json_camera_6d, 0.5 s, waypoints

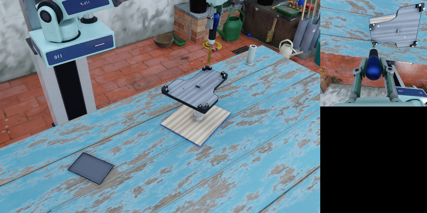R 211 -331 1117, -2 75 66, -72 45 -53, 34. Base. Camera 878, 0 -76 -65
{"arm": {"position": [0.211, -0.331, 1.117], "rotation": [0.698, 0.486, -0.526, -0.716, 0.452, -0.532], "gripper": 0.034}, "base": [0.000, 0.000, 0.000]}

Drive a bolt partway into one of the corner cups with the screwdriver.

{"arm": {"position": [0.203, -0.323, 1.109], "rotation": [0.696, 0.486, -0.529, -0.718, 0.451, -0.530], "gripper": 0.000}, "base": [0.000, 0.000, 0.000]}
